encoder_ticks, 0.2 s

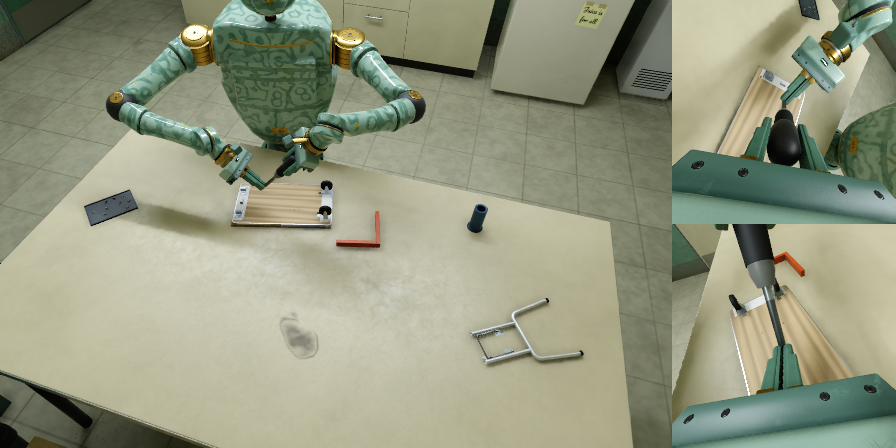R joints 84 45 -91 118 -118 39 -11, 474 -19 854, 20 74 -64, 97 -26 0, 2. L joints 92 40 -72 99 139 -90 8, 499 75 962, -16 -60 -78, -94 -15 31, 34. Torso joints 231. Base. Camera 1477 246 1854, -65 -2 -76, -4 100 1
3000,2557,1015,3391,703,2495,1923,2,3098,2502,1224,3172,3627,1021,2135,34,231,0,0,2048

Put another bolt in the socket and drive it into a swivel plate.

2999,2556,1015,3388,705,2494,1921,12,3096,2503,1225,3172,3627,1023,2133,24,231,0,0,2048
